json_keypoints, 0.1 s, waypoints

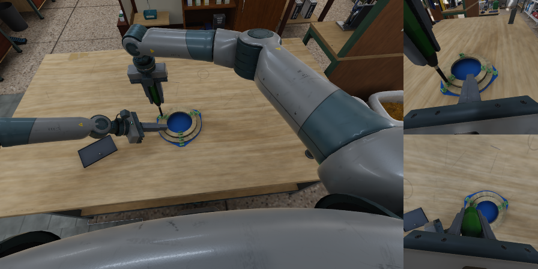R 637 127 149, 2 1 -100, -1 -100 -1, 34. L 559 114 51, 28 -77 -57, -94 -34 0, 0. Camera 124 -5 707, 50 -6 -86, -11 -99 0
{"right": {"points": [633.7, 125.6, 269.2, 636.8, 153.4, 149.4, 636.4, 99.7, 149.0]}, "left": {"points": [525.9, 206.9, 119.6, 550.0, 110.9, 51.0, 568.8, 117.7, 50.9]}}

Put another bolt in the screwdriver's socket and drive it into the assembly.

{"right": {"points": [634.1, 125.8, 267.2, 636.1, 148.3, 147.3, 636.2, 104.7, 147.1]}, "left": {"points": [526.9, 204.8, 118.0, 550.9, 108.8, 49.3, 569.9, 115.7, 49.3]}}
